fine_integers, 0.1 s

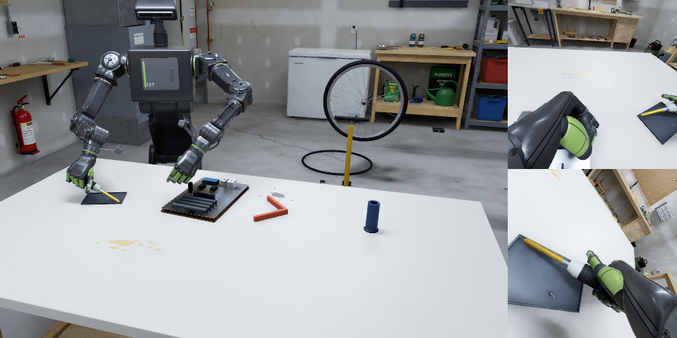R 574 -243 786, -7 -20 -98, 96 -29 -1, 0, tips 65 96 78, 21 30 70, 5 29 61, -11 28 55, -27 37 70. L 638 95 858, -17 -61 -77, -98 15 10, 0, tips 21 -44 80, 17 -47 124, 6 -44 74, -10 -40 66, -22 -38 60. Base. Camera 2139 340 1476, -93 4 -36, 4 100 0
57408,-24335,78578,24190,17976,-2693,0,6491,9650,7779,2084,3000,7007,537,2875,6053,-1097,2805,5536,-2724,3708,6970,63785,9536,85754,16737,-18782,4901,0,2146,-4409,8043,1735,-4698,12406,611,-4353,7430,-1028,-4009,6559,-2219,-3849,5956,0,0,0

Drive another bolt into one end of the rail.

57224,-24223,78556,24643,17907,-3191,50,6407,9576,7956,2093,2959,6746,545,3068,5890,-1085,2885,5333,-2730,3754,6706,63799,9550,85743,16738,-18779,4895,0,2151,-4410,8032,1688,-4688,12398,616,-4344,7495,-1029,-4005,6548,-2218,-3844,5955,4,1,-3
